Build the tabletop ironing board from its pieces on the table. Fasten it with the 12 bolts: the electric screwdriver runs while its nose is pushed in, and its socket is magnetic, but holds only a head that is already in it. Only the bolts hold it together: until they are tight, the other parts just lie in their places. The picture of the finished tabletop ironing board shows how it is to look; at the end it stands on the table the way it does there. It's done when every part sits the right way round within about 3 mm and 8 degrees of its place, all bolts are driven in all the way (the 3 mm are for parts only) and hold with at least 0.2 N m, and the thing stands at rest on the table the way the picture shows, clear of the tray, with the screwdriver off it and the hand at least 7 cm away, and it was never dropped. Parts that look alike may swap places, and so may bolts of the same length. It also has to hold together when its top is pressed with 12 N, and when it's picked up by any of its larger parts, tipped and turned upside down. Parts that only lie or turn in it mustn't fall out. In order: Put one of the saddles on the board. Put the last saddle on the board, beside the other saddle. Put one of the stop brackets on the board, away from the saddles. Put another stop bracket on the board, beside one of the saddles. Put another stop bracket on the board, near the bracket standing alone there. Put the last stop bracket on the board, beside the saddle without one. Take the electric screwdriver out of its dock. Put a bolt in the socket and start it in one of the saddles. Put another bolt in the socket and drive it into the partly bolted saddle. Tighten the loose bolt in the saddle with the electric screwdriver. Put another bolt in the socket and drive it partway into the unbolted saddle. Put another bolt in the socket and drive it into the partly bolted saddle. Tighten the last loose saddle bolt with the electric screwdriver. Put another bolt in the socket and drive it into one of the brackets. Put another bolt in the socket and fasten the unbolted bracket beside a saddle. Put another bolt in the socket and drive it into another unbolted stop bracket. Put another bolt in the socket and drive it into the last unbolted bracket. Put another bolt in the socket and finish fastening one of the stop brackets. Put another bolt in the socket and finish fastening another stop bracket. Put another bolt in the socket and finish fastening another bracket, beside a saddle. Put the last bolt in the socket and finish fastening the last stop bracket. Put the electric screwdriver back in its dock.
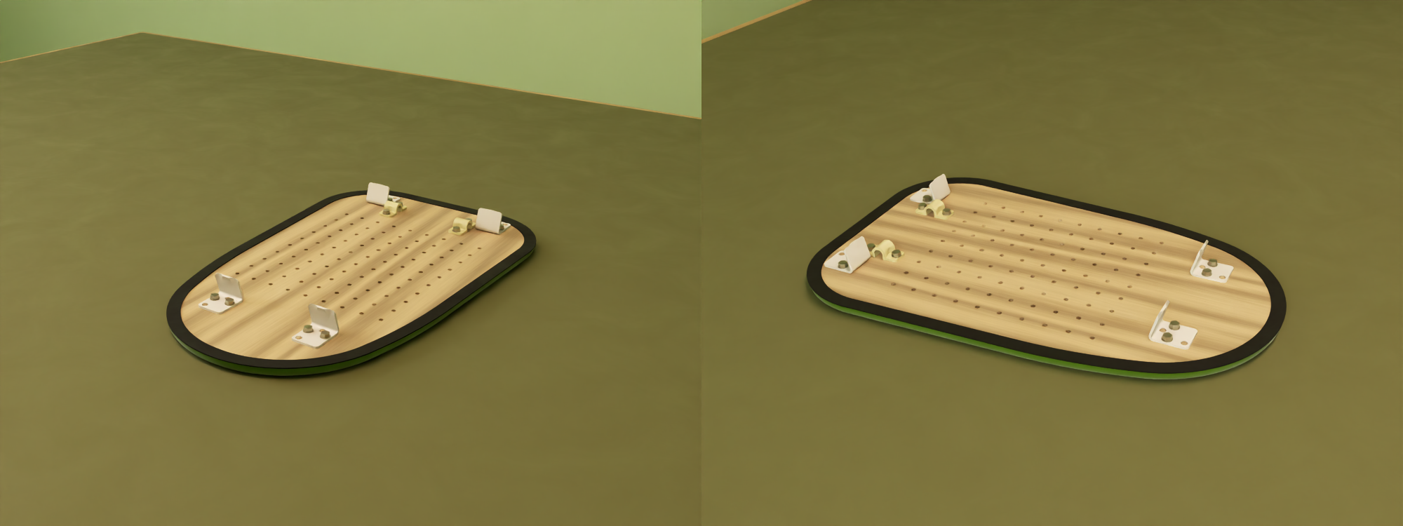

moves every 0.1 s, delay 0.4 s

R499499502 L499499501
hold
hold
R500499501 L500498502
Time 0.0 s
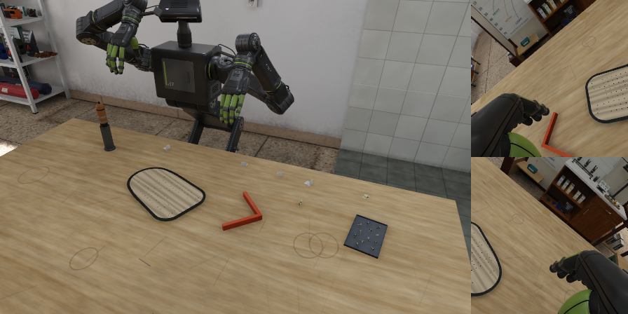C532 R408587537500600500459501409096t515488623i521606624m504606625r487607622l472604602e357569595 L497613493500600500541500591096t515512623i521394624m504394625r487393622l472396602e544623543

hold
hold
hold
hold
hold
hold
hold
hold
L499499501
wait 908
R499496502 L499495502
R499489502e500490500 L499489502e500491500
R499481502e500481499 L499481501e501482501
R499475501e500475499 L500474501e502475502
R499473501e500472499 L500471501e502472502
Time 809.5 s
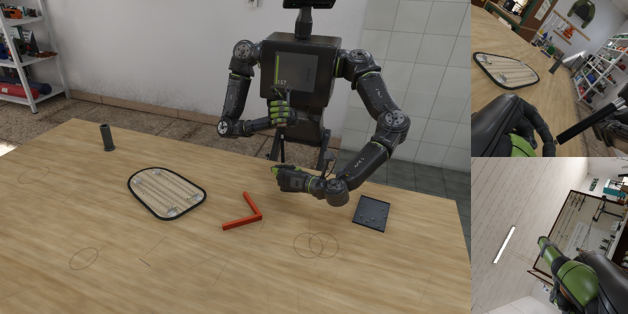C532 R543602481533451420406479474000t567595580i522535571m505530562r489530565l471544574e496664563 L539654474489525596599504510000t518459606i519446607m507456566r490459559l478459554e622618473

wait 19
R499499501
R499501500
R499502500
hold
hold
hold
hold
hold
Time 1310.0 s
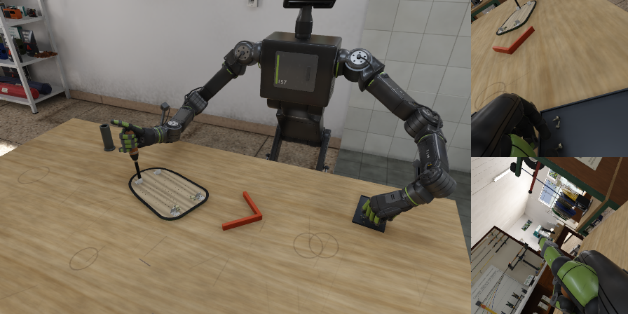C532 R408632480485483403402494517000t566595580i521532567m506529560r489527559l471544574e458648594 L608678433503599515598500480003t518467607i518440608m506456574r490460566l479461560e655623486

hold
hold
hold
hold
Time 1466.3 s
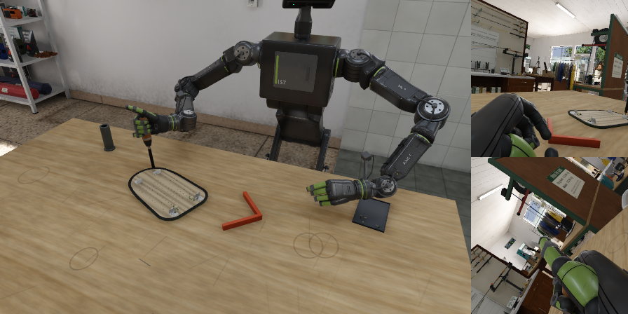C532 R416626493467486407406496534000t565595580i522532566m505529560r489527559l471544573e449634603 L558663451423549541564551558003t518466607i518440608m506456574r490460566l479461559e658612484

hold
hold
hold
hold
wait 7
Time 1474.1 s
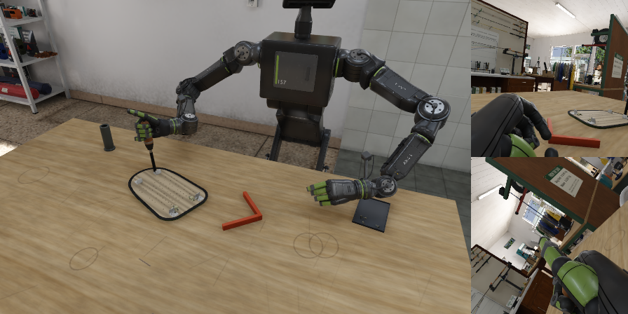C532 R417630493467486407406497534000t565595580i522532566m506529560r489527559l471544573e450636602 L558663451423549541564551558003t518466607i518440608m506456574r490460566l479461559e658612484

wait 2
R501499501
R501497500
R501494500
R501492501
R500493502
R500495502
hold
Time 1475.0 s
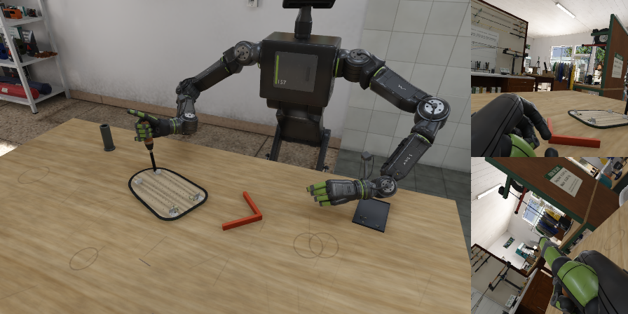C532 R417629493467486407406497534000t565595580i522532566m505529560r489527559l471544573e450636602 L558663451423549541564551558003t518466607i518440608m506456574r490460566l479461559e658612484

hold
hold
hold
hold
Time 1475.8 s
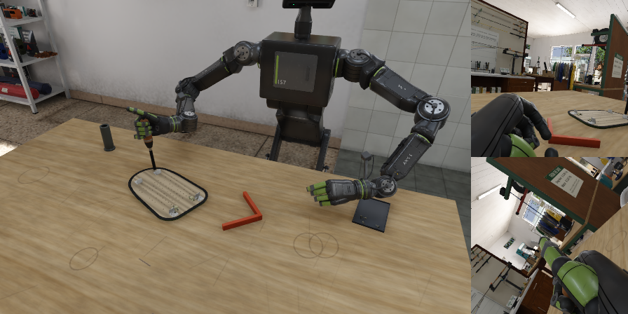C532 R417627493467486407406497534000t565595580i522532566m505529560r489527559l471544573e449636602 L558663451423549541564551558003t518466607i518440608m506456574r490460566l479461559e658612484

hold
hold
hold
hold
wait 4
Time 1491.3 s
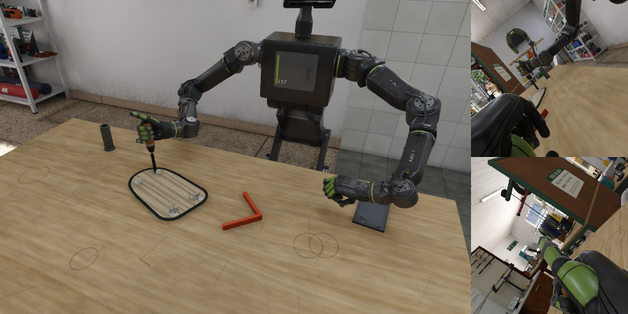C532 R418632493467483407406495534000t566595580i522532566m506529560r489527558l472544573e451638602 L577668447462588526566546441009t518470606i518436607m506456574r490460566l479461559e640605473

L525499489487535489500
L526498487488536487500e479483494
R500509500e502504497 L527498486490535485500
L526499487492533484500e482489497
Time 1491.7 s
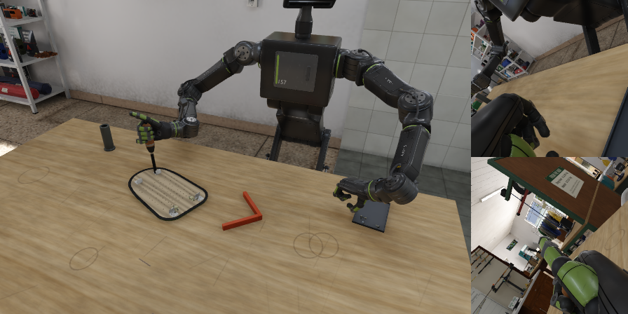C532 R418632493467484407406495534000t566595580i522532566m506529560r489527558l472544573e451638602 L587671443480597514530519407009t518470606i518436607m506456574r490460566l479461559e632600470

Re504500498 L520502487493529486500
L512513493496518490500
L503515498498507496500
L500512501
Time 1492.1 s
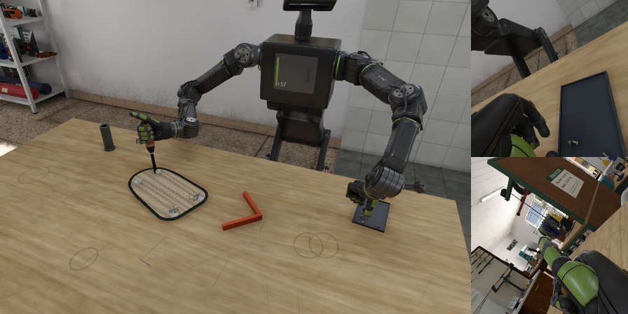C532 R418632493467484407406495534000t566595580i522532566m506529560r489527558l471544573e451638602 L600670436503600501481502402009t518470606i518436607m506456574r490460566l479461559e623593469

hold
R500509501
hold
hold
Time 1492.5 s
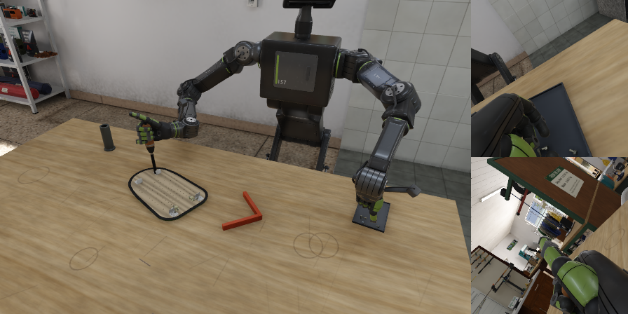C532 R418632493467484407406495534000t566595580i522532566m506529560r489527558l471544573e451638602 L605675433514599494460500408009t518470606i518436607m506456574r490460566l479461559e620595468

hold
hold
hold
hold
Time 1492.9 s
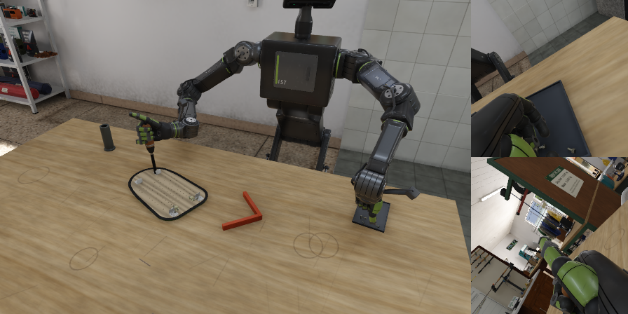C532 R418632493467484407406495534000t566595580i522532566m506529560r489527558l471544573e451638602 L605675433514599494460500408009t518470606i518436607m506456574r490460566l479461559e620595468

hold
hold
hold
R500508501499501500500r499502496
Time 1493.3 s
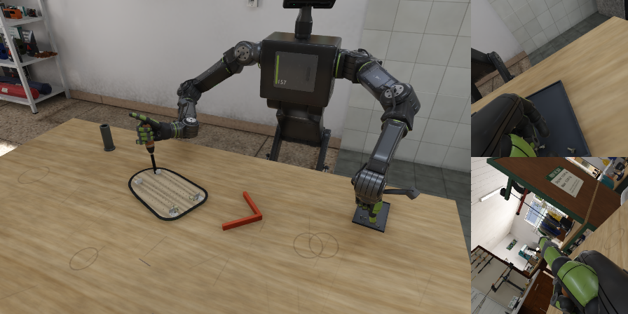C532 R418632493467484407406495534000t566595580i522532566m506529560r489527558l471544573e451638602 L605675433514599494460500408009t518470606i518436607m506456574r490460566l479461559e620595468

hold
hold
R501507501
R500503501500500499500
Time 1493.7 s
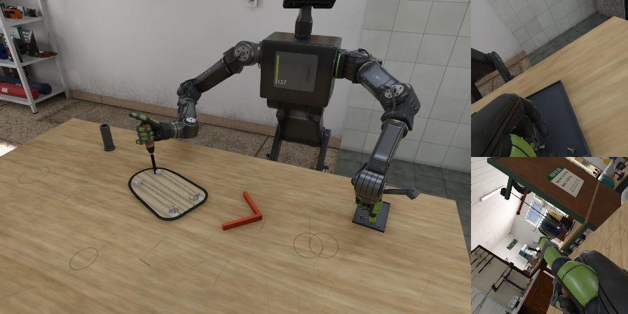C532 R418632493467484407406495534000t566595580i522532566m506529560r489527558l471544573e451638602 L605675433514599494460500408009t518470606i518436607m506456574r490460566l479461559e620595468

R500499500501500499500
R500497500
R501498501500500500500
R501499501
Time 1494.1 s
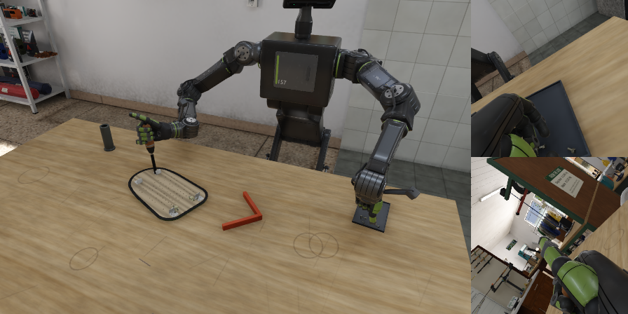C532 R418632493467485407406495534000t566595580i522532566m506529560r489526558l471544573e451638602 L605675433514599494460500408009t518470606i518436607m506456574r490460566l479461559e620595468

R501501501499500500500
R502508502497500501500
R503514503495500501500
R503510502497500501500 L500500501
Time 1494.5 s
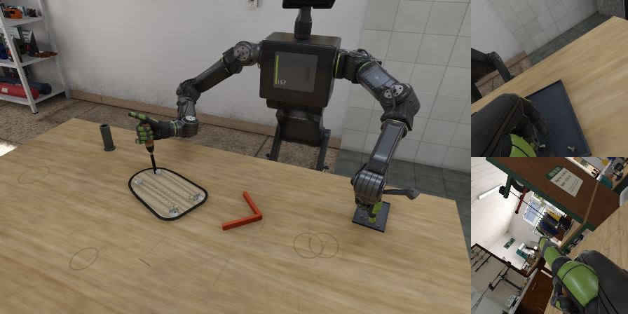C532 R417632492467486407406496534000t566595580i522532566m506529560r489526558l471544573e450637602 L604675433514599494460500408009t518470606i518436607m506456574r490460566l479461559e620595468

R501509500500500499500r500503496
R499508499
R500507499499501499500
R501504500500500499500
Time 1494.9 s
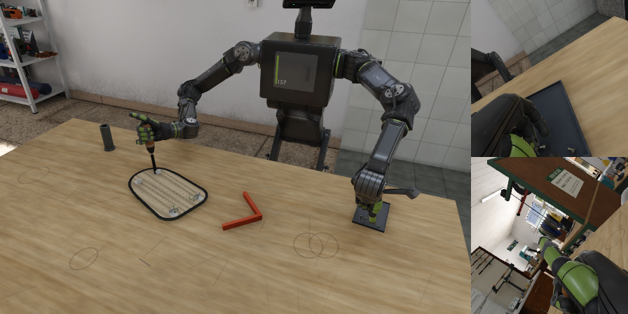C532 R418632493467482407406495534000t566595580i522532566m506529559r489526558l471543573e451639602 L605675433513599494460500408009t518470606i518436607m506456574r490460566l479461559e620595468

R501501500500500499500
R500498500500500499500
R500497501
hold
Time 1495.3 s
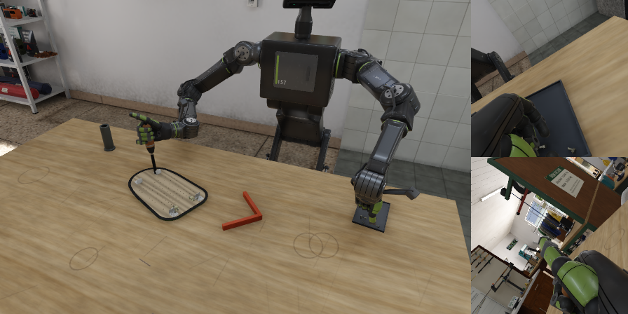C532 R418633493467485407406495534000t566595580i522532566m506529560r490526558l471544573e451638602 L605676433514599494460500408009t518470606i518436607m506456574r490460566l479461559e620595468

hold
R501499501500500500500
hold
hold
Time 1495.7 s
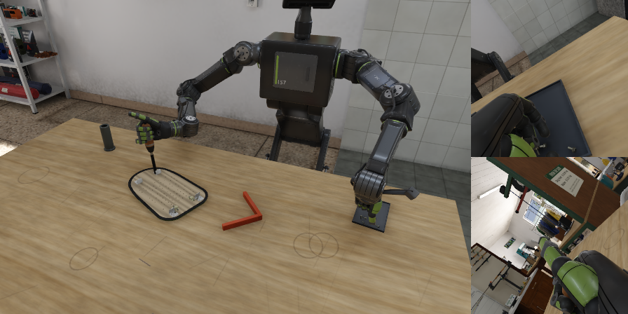C532 R417632492467486407406496534000t566595580i522532566m506529560r489526558l471544573e451638602 L604676433514599494460500408009t518470606i518436607m506456574r490460566l479461559e620595468

hold
hold
hold
hold
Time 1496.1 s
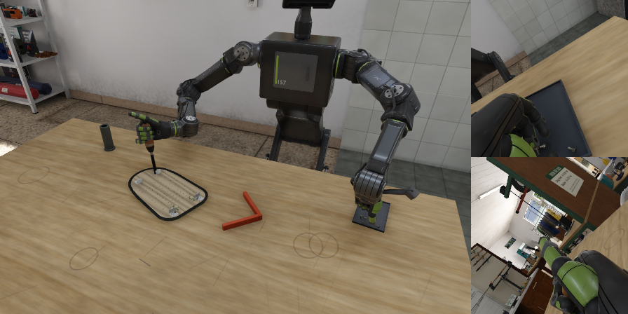C532 R418632492467486407406495534000t566595580i522532566m506529560r489526558l471544573e451638602 L604675433514599494460500408009t518470606i518436607m506456574r490460566l479461559e620595468

hold
hold
hold
hold
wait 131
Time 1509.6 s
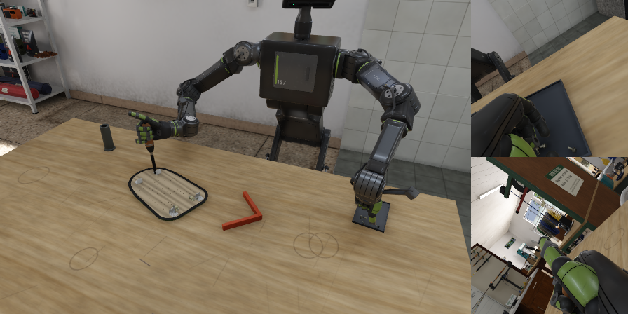C532 R418632492467486407406495534000t566595580i522532566m506529560r489526558l471544573e451638602 L604676433514599494460500408009t518470606i518436607m506456574r490460566l479461559e620595468

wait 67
R501499502 L501500501
R501499506497500500500 L504507500500499500500
R500498511494501500500 L506514500500498500500
R500498515492501499500 L505515500
R500498516491501499500 L502512500
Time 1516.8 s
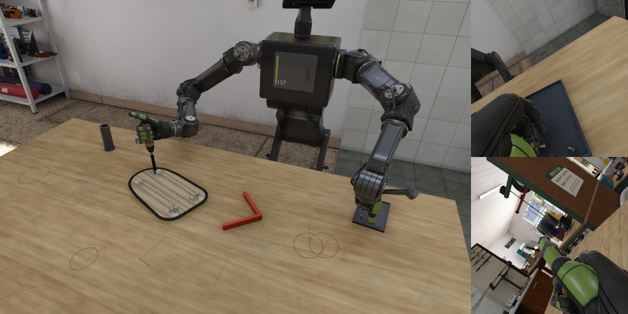C532 R418632492467486407406495534000t566595580i522532566m506529560r489526558l471544573e451638602 L604676433514599494460500408009t518470606i518436607m506456574r490460566l479461559e620595468

R499498517492500500500 L501507500
R499499517492500500500 L502503501
R499499516491501500500e500499507 L505502502
R500498515492501500500 L508502502t500501501
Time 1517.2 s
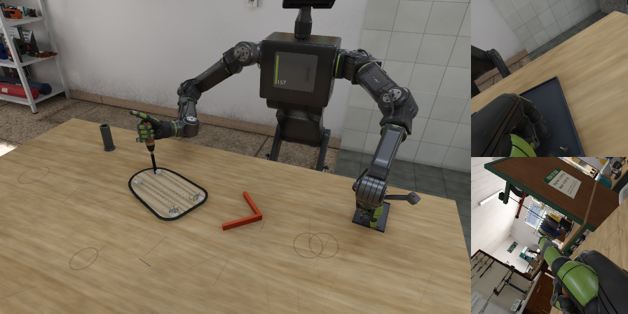C532 R417631497466477409406499535000t566595580i522532566m506529560r489526558l471544573e452638605 L606681432514599495462500408009t518470606i518436607m506456574r490460566l479461559e619600469

R501499515493501500500 L509501502
R501498515493501500500 L509501503
R501496511495500500500 L508500504t500502501
R501492506497500501500 L507500504
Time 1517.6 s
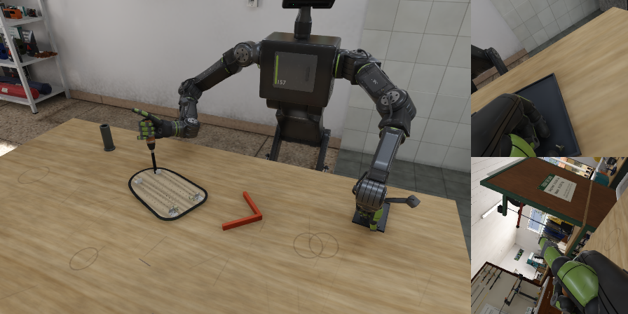C532 R417630504466466413407504535000t566595580i522532566m506529559r489526558l471544573e452638609 L607682432514599494462500408008t517469605i518436607m506456574r490460566l479461559e620600469

R501485503499500501500 L507500505
R501481501 L506500506
R502480500 L505499507
R502481500 L504496507500499500500
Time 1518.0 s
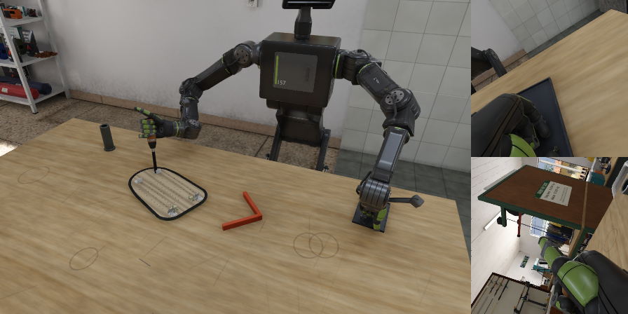C532 R417630509465458416407507535000t566595580i522532566m506529559r489526558l471544573e453638611 L610683433514599494462500408010t517471606i518436607m506456574r490460566l479461559e623599469

R501487500 L501488503500497500500t500497499i500502499m500500499r500500499l500500499
L496482499500492500500t501494498i501505498m500500497r500500497l500500498
R501498501 L491481496500481500500t501488495i502510495l500500497
L487486495500472500500t502484493i503514493m500500497r500500497
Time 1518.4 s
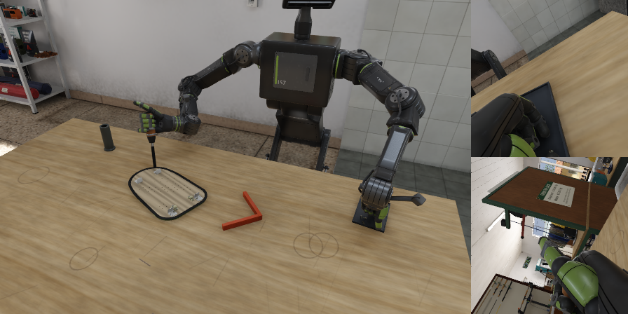C532 R417623509465457417407507535000t566595580i522532566m506529559r489526558l471544573e451635612 L612683436514599494462500408010t517472607i518436607m506456574r490460566l479461559e627597469

L488496496500473500500i502511495m500500497r500500497l501499497
R501498500 L491505497500480500500t500494498i500505499m500500497r500500497
L496506499500489500500t499507503i499493505m500500504r500500502l500500502
Lt499508504i498493505m500499504
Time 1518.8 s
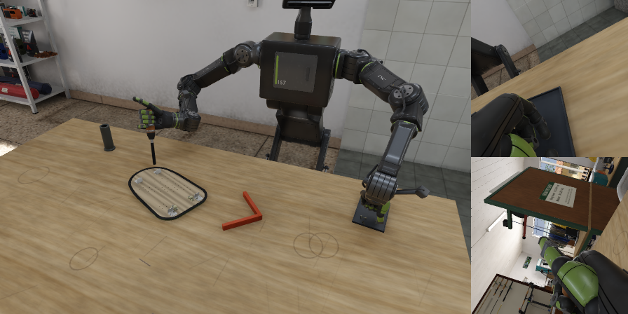C532 R417621509465457417407507535000t566595580i522532566m506529559r489526558l471544573e451634612 L610676435515599497481500402000t518463603i519443604m506456571r490460563l479461557e626596469

hold
Li499498501m500500502r500500502l500500502
Lr500500502l500500502
hold
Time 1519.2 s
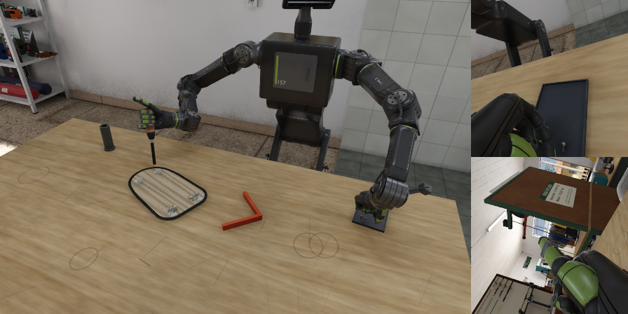C532 R417621509465457416407507535000t566595580i522532566m506529559r489526558l471544573e451634612 L606677434516599501506500400000t518461604i519444606m507457571r490460562l479461556e623600469

hold
hold
hold
hold
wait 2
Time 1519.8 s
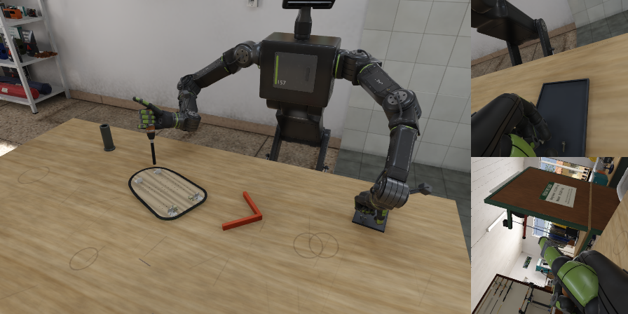C532 R417621509465457417407507535000t566595580i522532566m506529559r489526558l471544573e451634612 L606677434515599501506500400003t517466606i518440608m507456574r490460566l479461560e623600469

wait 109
L500499501500499500500i500499500
L501500501500495500500
L502500501500490501500t500501500i500499500
L503500502500486501500i500499500
L503501502500483500500t500502500i500498500
L503501502500483500500i500499500
L502500501500483500500t500502500i499499500
L503500501500483500500
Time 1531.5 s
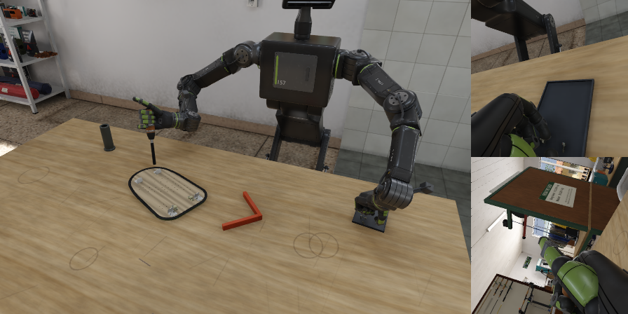C532 R417621509465457417407507535000t566595580i522532566m506529559r489526558l471544573e451634612 L606678434515599503519500402004t517467606i518439608m507456574r490460566l479461560e625601469

L503500501500483500500i500498500
L503501502500483501500t500501500
L502501502500483501500t500502500
L503502502500483500500
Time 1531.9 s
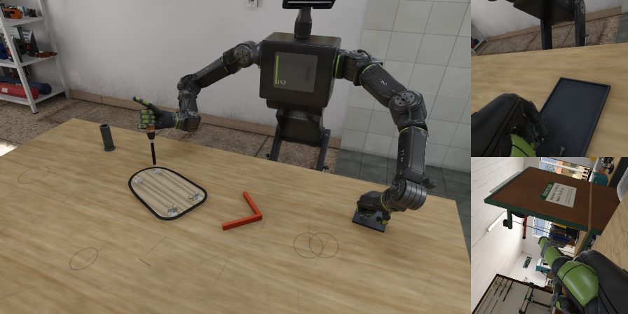C532 R417621509465457417407507535000t566595580i522532566m506529559r489526558l471544573e451634612 L607678434514599507543500410007t517469606i518438608m507456574r490460566l479461560e630602470

L502503502499483500500t500501500
L502506502499489500500
L502507501500495500500
L501507501
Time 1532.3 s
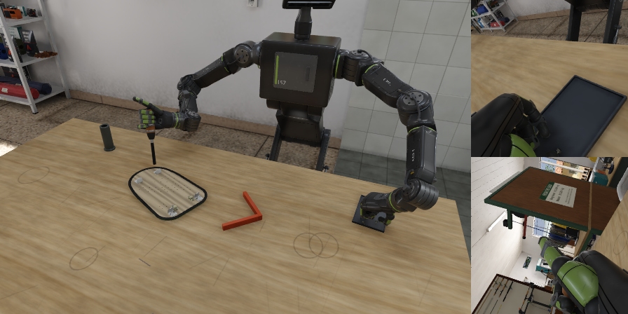C532 R417621509465457417407507535000t566595580i522532566m506529559r489526558l471544573e451634612 L608679435512599511565501424009t517471606i518436608m507456574r490460566l479461560e637602472

L500505501
L498502502
L497500504
L496500506
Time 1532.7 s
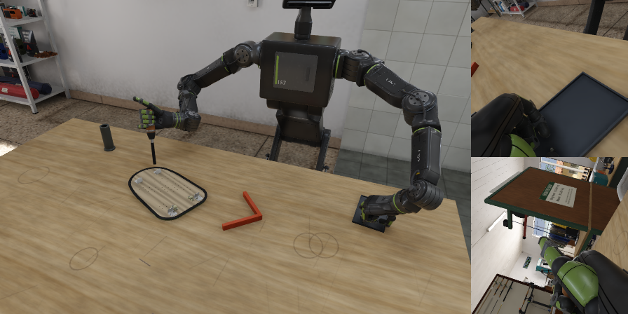C532 R417621509465457417407507535000t566595580i522532566m506529559r489526558l471544573e451634612 L608682435511599512573500431010t517471606i518436608m507456574r490460566l479461560e639603473

L496499505
L497495503
L499491501500499501500
L501487499500491501500t500499500
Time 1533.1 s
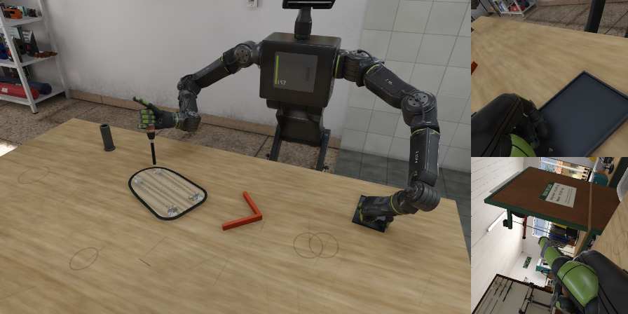C532 R417621509465457417407507535000t566595580i522532566m506529559r489526558l471544573e451634611 L607683437511599511573500431010t517471606i518436608m507456574r490460566l479461560e640603473

L503486497500481500500t500498500i500502500
L504486494500472500500t500498499i500502499m500500499e524487510
L503487493500467500500t500495498i500505498m500500497r500499498l500500498
L503487492500464500500t501493497i501507497r500500497l501500497
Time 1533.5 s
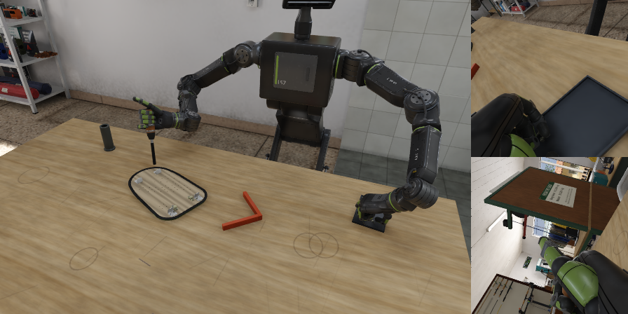C532 R417621509465457417407507535000t566595580i522532566m506529559r489526558l471544573e451634612 L606680437510599512576500435010t517471606i518436608m507456574r490460566l479461560e642601473

L503486492499464501500t501493497i501507497m500500497r500500497
L504491493499466501500t501493498i501506498m500500497r500500497l501499497
L504498495500469500500m500500497r500500497
L503507497500479500500t499505504i499495504m500500503r500500502l500500502
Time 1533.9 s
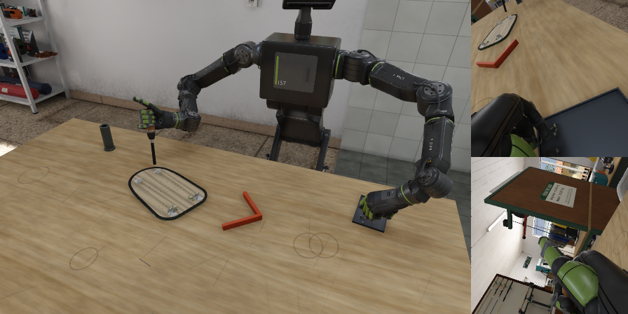C532 R417621509465457417407507535000t566595580i522532566m506529559r489526558l471544573e450635612 L607675434504599515597500476002t518466604i518441606m507456572r490460564l479461558e654595478

L501513498m500501504r500500505l500501503
L500512500500498500500t499506503r499499504
L500505500m499500502r500500502l500500502
Lr500500501
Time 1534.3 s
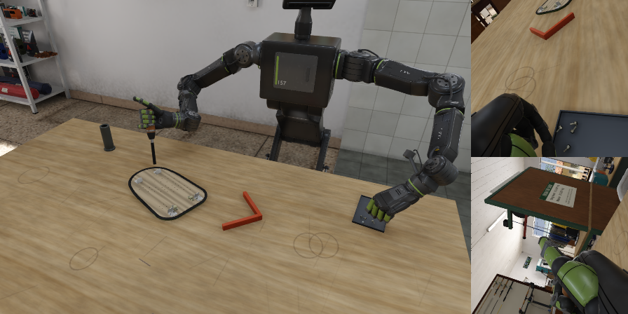C532 R418621509465457417407507535000t566595580i522532566m506529559r489526558l471544573e450635611 L608674431497599515598500519000t518460604i519445605m507456569r490460562l479460556e664593485

Lm500499501l500500501
hold
hold
hold
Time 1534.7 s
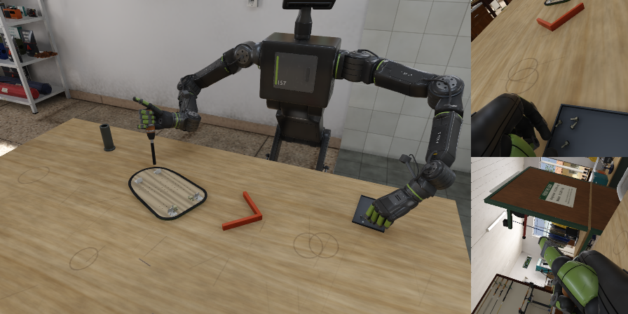C532 R417621509465457417407507535000t566595580i522532566m506529559r489526558l471544573e450635611 L608678431497599515598500521003t517466607i518440608m506457574r490460566l479461559e663595484

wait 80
L500502502500498500500t500498499i500502499
L499509505500495500500t501494497i501507497m500500498r500500498l500500499
L499513506500494500500t501488494i502511494m500500497r500500497l500500497
L500511503t502486493i503512493m500500497l501500497
L500506501t501490496i502508496m500500497r500500497
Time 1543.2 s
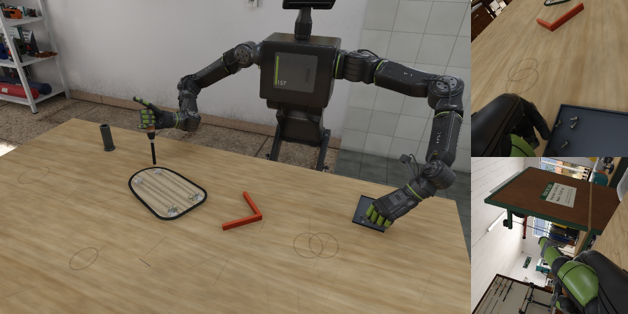C532 R417621509465457417407507535000t566595580i522532566m506529559r489526558l471544573e450635611 L608678431497599515597500522003t517466606i518440608m506456574r490460566l479461559e663595484

L499503502t501493497i500506498m500500497r500500497l501499498
L499501504i497504499m500500497r500500497l500500498
L499499506t499504502i495495503m500500505r500499503l499500503
L498498507r500500505l499500503
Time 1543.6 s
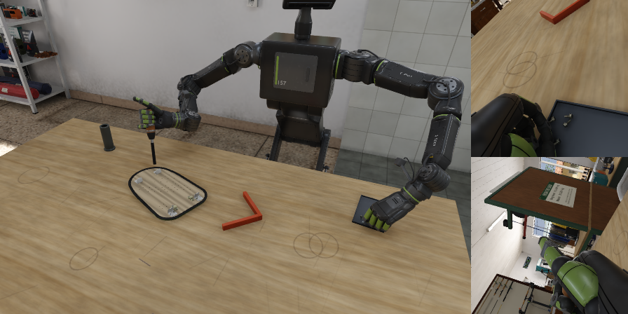C532 R417621509465457417407507535000t566595580i522532566m506529559r489526558l471544573e450635611 L607683432496599515596500527000t518458603i524449604m507456570r490460563l479461557e663596484

L498498508t500504502i499496502r499499504l500500503
L498495506t500503502i499498501r500500502l500500502
L500488501500502500500t500503501
L500485497500506500500t500505500i499496500
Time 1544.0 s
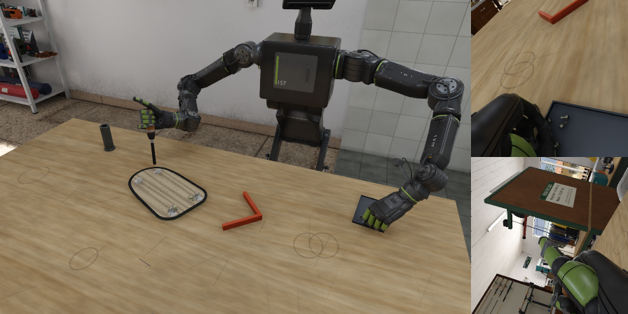C532 R417621509465457417407507535000t566595580i522532566m506529559r489526558l471544573e450635611 L607683434496599515596500528000t517460605i519445607m507457573r490459564l478461558e664596485

L501488495499511500500t500504500
L500492496500511501500
hold
hold
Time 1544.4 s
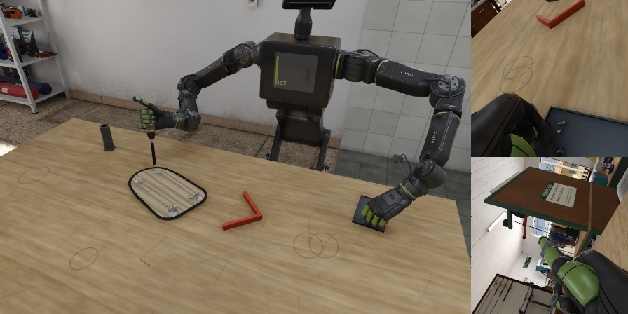C532 R417621509465457417407507535000t566595580i522532566m506529559r489526558l471544573e450635611 L606679434497599515597500524000t517464606i518442608m507456574r490459566l478461560e665595486

hold
L501499501
hold
hold
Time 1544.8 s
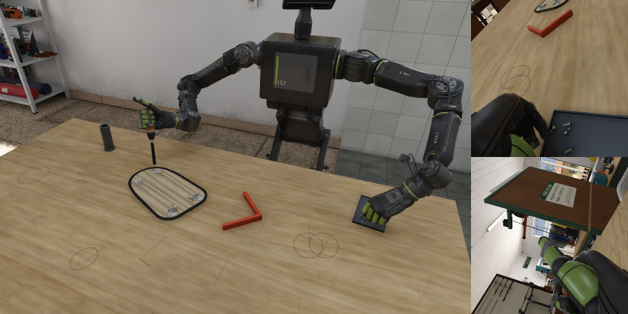C532 R417621509465457417407507535000t566595580i522532566m506529559r489526558l471544573e450635611 L606678433497599515599501514004t517466606i518440608m507456574r490459566l478461560e663595484

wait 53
L501500502
L503503505499498500500
L504505508500496500500
L504506509500495500500
L503506507500496500500
